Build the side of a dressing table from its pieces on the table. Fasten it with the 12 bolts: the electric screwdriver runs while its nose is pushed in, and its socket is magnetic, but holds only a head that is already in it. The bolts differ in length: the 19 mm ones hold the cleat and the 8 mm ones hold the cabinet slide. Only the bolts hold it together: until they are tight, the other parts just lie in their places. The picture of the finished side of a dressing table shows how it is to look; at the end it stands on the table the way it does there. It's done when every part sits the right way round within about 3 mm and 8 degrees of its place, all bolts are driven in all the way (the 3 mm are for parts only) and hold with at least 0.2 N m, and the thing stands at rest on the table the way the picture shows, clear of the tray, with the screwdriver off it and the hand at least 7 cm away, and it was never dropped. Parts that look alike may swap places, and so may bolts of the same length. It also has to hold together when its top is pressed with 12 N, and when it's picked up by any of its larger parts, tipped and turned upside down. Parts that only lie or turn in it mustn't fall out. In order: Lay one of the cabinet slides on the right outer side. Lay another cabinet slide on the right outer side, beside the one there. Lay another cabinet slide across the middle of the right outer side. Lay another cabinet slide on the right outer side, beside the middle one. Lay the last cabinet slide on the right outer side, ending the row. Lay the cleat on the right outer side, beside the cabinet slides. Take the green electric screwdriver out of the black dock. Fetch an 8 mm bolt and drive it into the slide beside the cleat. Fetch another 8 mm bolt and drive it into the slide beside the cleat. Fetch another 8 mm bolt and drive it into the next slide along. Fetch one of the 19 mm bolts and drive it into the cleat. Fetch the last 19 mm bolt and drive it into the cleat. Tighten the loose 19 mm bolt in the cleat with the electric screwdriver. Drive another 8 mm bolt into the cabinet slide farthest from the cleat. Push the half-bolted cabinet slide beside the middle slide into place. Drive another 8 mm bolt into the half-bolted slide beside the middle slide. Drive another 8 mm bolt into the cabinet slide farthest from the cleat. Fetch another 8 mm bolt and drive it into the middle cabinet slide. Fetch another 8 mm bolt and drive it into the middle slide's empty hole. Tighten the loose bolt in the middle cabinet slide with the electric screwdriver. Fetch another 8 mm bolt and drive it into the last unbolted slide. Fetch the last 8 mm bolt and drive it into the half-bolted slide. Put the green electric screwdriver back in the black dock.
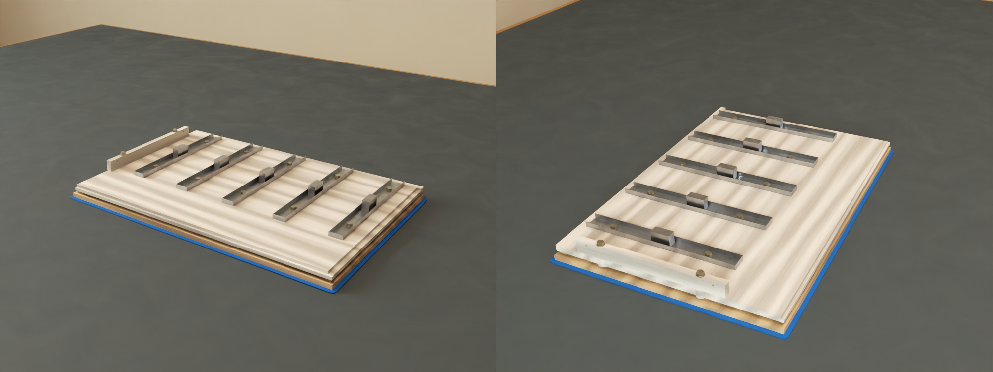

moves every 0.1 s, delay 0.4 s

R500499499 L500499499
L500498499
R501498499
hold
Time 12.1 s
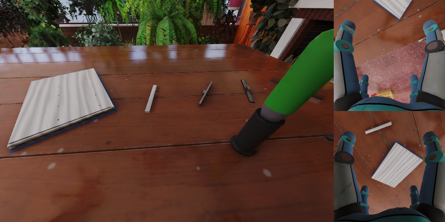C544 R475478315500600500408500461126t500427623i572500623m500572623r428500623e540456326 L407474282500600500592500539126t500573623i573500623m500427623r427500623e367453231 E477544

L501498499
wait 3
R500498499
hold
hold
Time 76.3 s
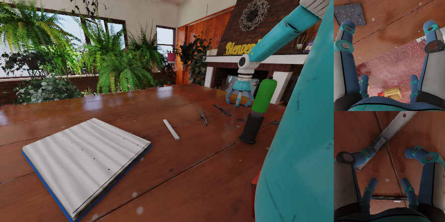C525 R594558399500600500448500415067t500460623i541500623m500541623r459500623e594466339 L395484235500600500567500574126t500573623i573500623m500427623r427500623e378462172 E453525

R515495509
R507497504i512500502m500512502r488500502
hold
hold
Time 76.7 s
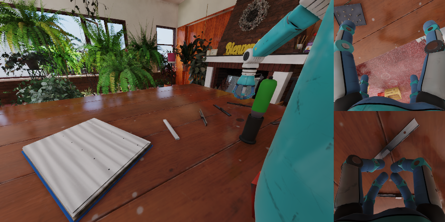C525 R600553403500600500448500415031t500475620i519500618m500519618r481500618e594466339 L395484235500600500567500574126t500573623i573500623m500427623r427500623e378462172 E453525

hold
R501498500
hold
hold
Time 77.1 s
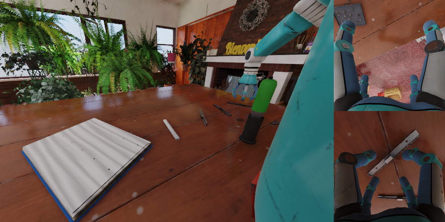C525 R603552405500600499448499415061t500463623i537500623m500537623r463500623e592469340 L395484235500600500567500574126t500573623i573500623m500427623r427500623e378462172 E453525

hold
hold
hold
hold
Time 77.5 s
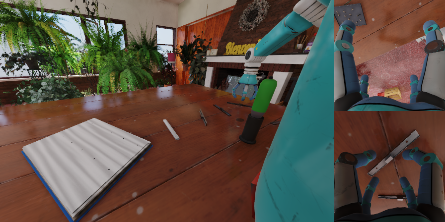C525 R603552405500600500448500415061t500463623i537500623m500537623r463500623e592469340 L395484235500600500567500574126t500573623i573500623m500427623r427500623e378462172 E453525

hold
hold
hold
hold
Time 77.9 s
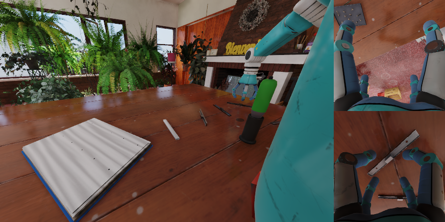C525 R603552405500600500448500415061t500463623i537500623m500537623r463500623e592469340 L395484235500600500567500574126t500573623i573500623m500427623r427500623e378462172 E453525

hold
hold
hold
hold
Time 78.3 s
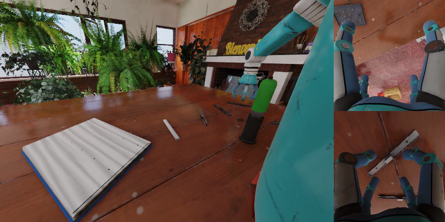C525 R603552405500600500448500415061t500463623i537500623m500537623r463500623e592469340 L395484235500600500567500574126t500573623i573500623m500427623r427500623e378462172 E453525

hold
hold
hold
hold
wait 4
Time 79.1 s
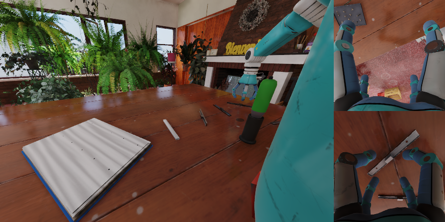C525 R603552405500600500448500415061t500463623i537500623m500537623r463500623e592469340 L395484235500600500567500574126t500573623i573500623m500427623r427500623e378462172 E453525

hold
hold
hold
hold
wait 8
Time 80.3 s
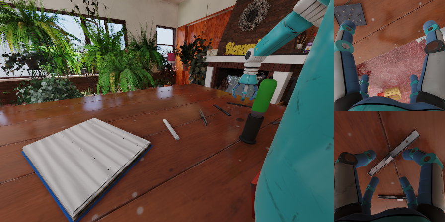C525 R603552405500600500448500415061t500463623i537500623m500537623r463500623e592469340 L395484235500600500567500574126t500573623i573500623m500427623r427500623e378462172 E453525

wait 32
R500500499t500504500i496500500m500496500r504500500
R500506499t500512500i488500500m500488500r512500500
R500513500t500512500i488500500m500488500r512500500
R500515500t500512500i488500500m500488500r512500500
R500514500t500503499i495500498m500495498r505500498
R500512500t500506498i490500497m500490497r510500497
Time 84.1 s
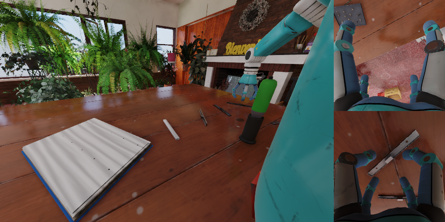C525 R603552405500600500448500415060t500463623i537500623m500537623r463500623e592469340 L395484235500600500567500574126t500573623i573500623m500427623r427500623e378462172 E453525

R501509499t500506498i491500497m500491497r509500497
R501504499
R501500500
Rt500502499i497500499m500497499r503500499
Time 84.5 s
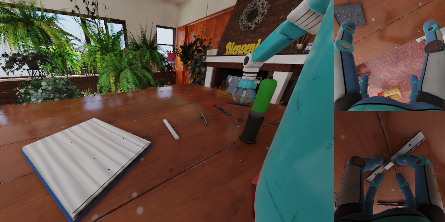C525 R603559405500600499448499415034t500477623i524500623m500524623r476500623e591474341 L395484235500600500567500574126t500573623i573500623m500427623r427500623e378462172 E453525

Rt500502500
Rt500499502i502500503m500502503r498500503
Rt500500502i506500503m500501503r494500503
Rt500501502
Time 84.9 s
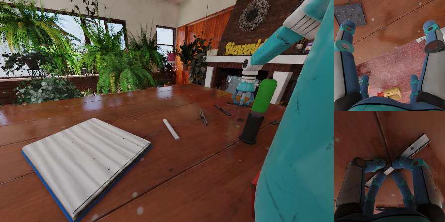C525 R603562405500600500448500415020t500483621i516500620m500516620r484500620e590476342 L395484235500600500567500574126t500573623i573500623m500427623r427500623e378462172 E453525

Rt500503501m500497501
Rt500504500m500496500
R500499499t500505500m500495500
Rt500505500m500495500
